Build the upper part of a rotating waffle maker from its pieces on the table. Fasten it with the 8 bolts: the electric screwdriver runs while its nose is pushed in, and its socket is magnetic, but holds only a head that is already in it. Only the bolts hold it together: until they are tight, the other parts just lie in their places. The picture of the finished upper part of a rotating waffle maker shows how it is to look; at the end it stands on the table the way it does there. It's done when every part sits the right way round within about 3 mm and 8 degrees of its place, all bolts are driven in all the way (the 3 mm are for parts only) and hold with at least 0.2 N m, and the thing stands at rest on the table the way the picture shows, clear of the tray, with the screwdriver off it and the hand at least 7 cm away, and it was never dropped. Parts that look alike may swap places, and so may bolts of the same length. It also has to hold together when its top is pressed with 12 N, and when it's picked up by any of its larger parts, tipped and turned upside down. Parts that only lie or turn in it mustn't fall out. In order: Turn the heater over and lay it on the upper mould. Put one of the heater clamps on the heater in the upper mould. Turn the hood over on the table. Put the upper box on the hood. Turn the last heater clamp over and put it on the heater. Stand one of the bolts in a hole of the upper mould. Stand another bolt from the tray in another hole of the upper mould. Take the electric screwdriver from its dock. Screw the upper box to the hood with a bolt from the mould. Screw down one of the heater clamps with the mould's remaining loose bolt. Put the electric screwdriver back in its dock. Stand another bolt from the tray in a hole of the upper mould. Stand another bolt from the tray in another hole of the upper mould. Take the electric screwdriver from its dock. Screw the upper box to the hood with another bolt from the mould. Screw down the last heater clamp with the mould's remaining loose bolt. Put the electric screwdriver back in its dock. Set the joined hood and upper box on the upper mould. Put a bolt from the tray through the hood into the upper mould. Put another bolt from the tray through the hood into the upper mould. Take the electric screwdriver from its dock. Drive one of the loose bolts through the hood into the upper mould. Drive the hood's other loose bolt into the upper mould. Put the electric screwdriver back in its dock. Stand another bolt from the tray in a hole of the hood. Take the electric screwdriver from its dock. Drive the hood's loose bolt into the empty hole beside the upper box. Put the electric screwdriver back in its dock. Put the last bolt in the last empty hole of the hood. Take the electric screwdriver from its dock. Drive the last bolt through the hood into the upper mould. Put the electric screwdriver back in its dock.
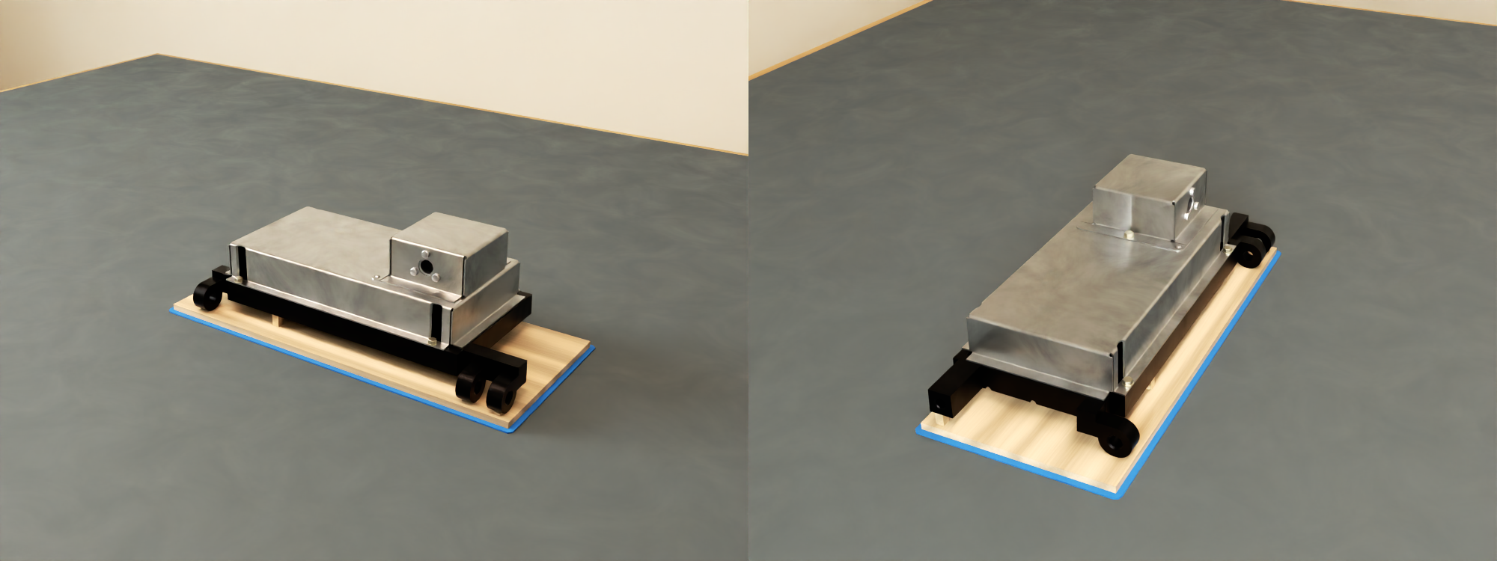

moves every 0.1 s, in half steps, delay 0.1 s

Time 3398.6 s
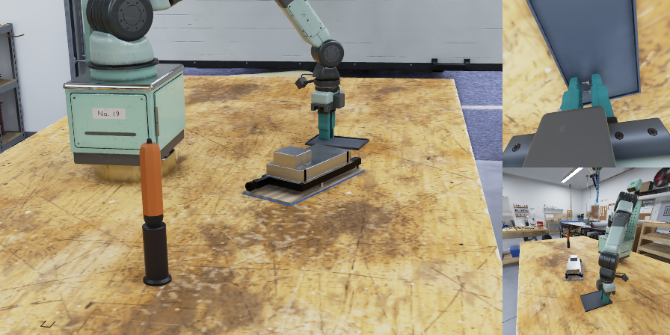C518 R549646764500600500448500414017e497527748

R500484500500504500500
R500486497500504500500
R500494497501504498500
R501502498
hold
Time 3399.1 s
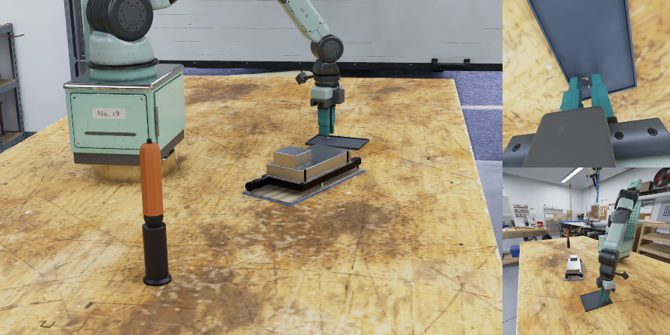C518 R549644764500600500446501416017e497525748

hold
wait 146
R500502503499496502500
R500504503499494502500
R499506502497492500500
R500506500497494500500
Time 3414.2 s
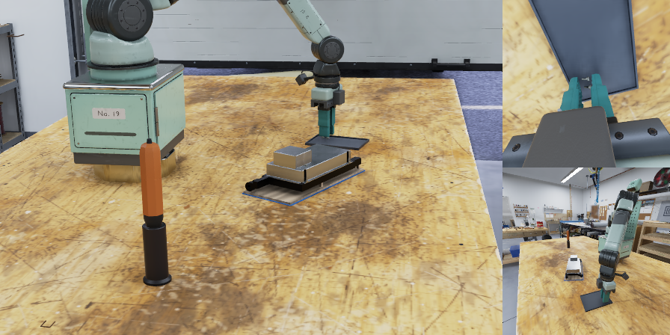C518 R549645764500600499449499414017e497526749

hold
hold
hold
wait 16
R500502500
R499504502
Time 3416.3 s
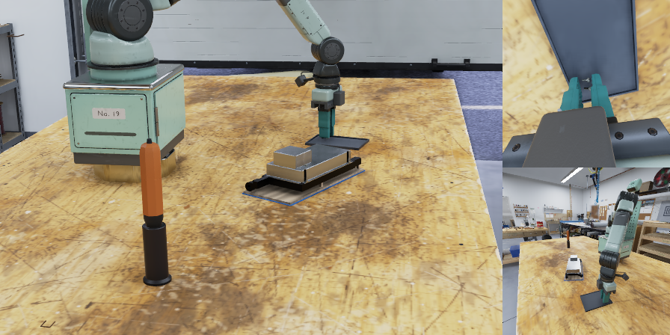C518 R549646764499600499450499413017e497527749

R499506502
R500506500
R501506498
R501506498
R500504500
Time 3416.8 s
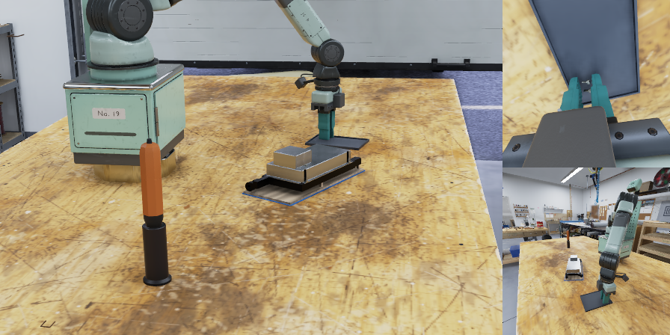C518 R549647764499600499450498414017e497528749

hold
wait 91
R500502500500500500497
hold
hold
R498502499500500500497
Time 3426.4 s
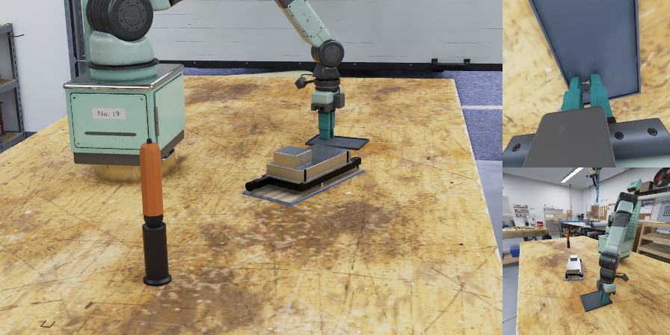C518 R549647764499600499450499414012e497528749

hold
R498502499500500500497
hold
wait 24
R500498500
R500494500
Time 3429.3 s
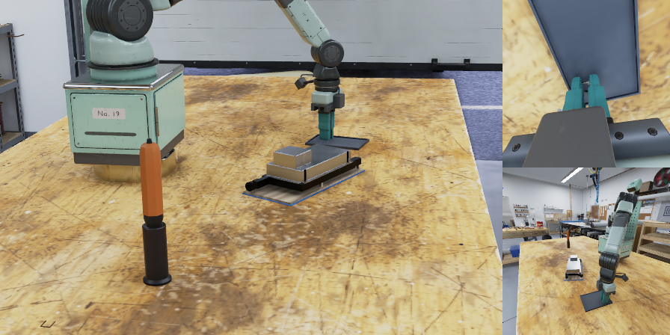C518 R549647764499600499450499414011e497528749

R500490500
R500490500501502498500
hold
R501500498503502500500
hold
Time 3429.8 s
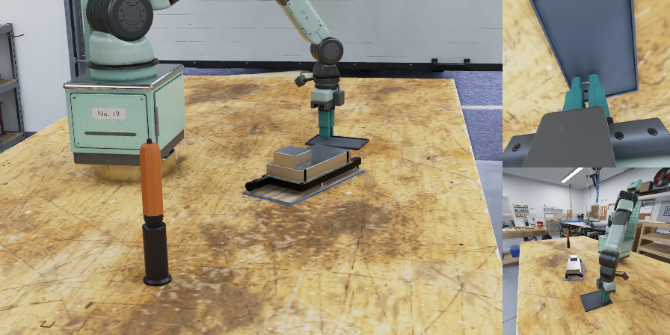C518 R549646764500600500449500414011e497526748

hold
R499500502
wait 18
R500504500
R500506500
R500508500
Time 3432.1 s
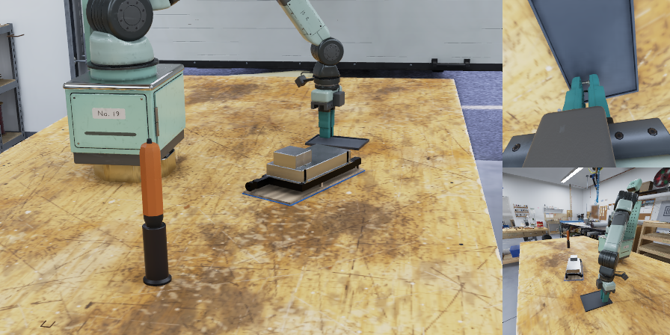C518 R549647764500600501449501414011e498526748

R500506500
R499504502
R500504500
hold
R500500500
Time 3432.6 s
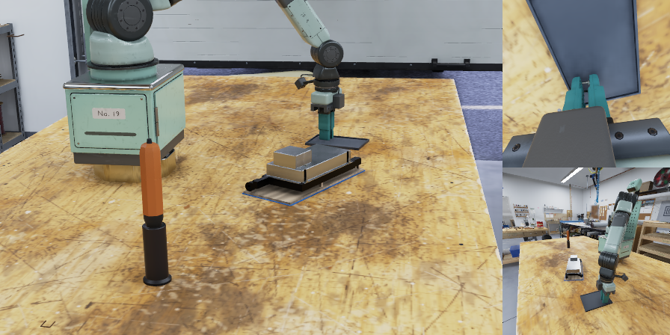C518 R549647764500600501449501414011e498527748

hold
hold
hold
hold
hold
hold
hold
hold
hold
hold
hold
hold
hold
hold
hold
hold
hold
hold
hold
hold
hold
hold
hold
hold
hold
hold
hold
hold
R500500500500500500506
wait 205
R500494500
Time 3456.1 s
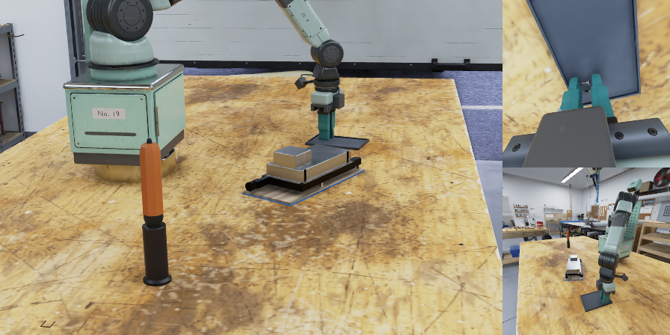C518 R549647764500600501449501414017e498527748

R500488500500502500500
R500484500500504500500
R500484500500504500500
R500490500500504500500
R500500500
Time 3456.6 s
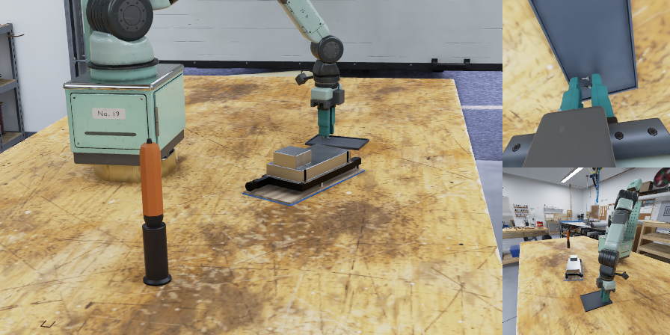C518 R549644764500600501446501416017e497525748

hold
hold
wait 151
R500500500497500500500
R499502502494498501500
R499504502493498502500
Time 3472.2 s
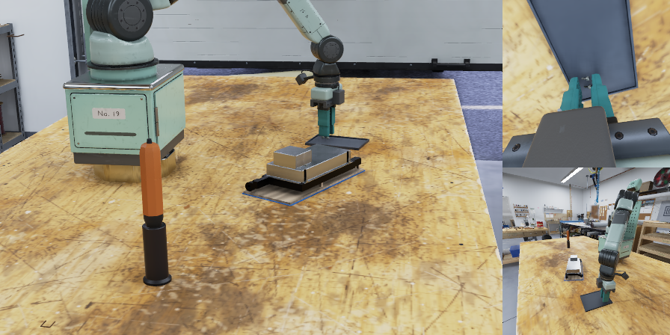C518 R549645764500600499446499416017e496526749

R500506500496498502500
R500508500
R500510500
R500510500
R499508502
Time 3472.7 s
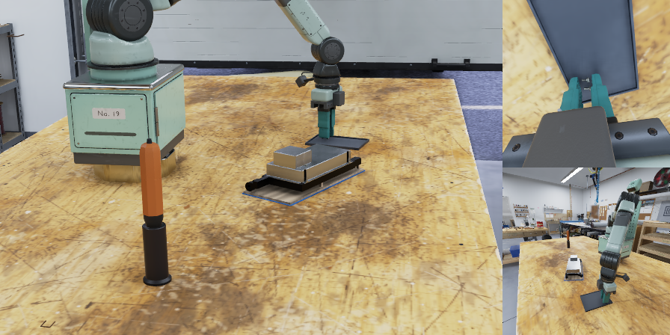C518 R549647764499600497447497415017e497528750

R499506502
R500504500
hold
hold
hold
hold
hold
hold
hold
hold
hold
hold
hold
hold
hold
hold
hold
hold
hold
hold
hold
R500502500
R500500500
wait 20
R500502500502500501500
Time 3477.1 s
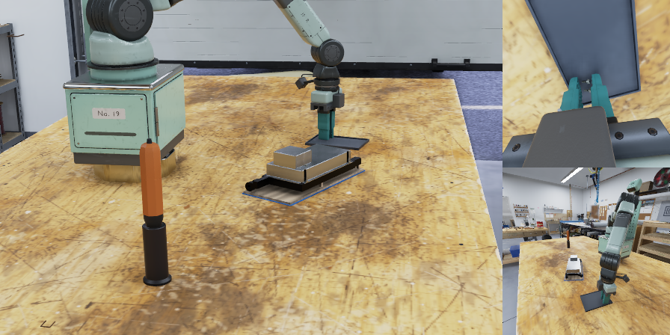C518 R549647764499600497447497415017e497528750

R501506498503500500500
R501506498503500500500
hold
hold
hold
hold
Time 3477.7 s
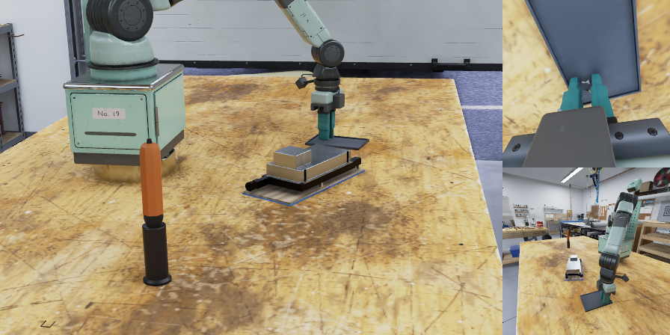C518 R549647764499600499447498415017e497528749

hold
hold
hold
hold
hold
hold
hold
hold
hold
hold
hold
hold
hold
hold
hold
R501504498
R500502500
hold
R500500500
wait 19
R500502500
R501504498
hold
hold
hold
R501504498498500499500
hold
hold
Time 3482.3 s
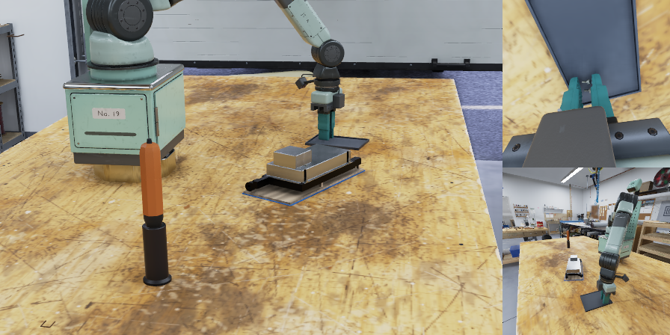C518 R549647764499600498448498415017e497528749

hold
R501504498500500500497
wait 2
R500502497500500500497
hold
R498502499498500499497
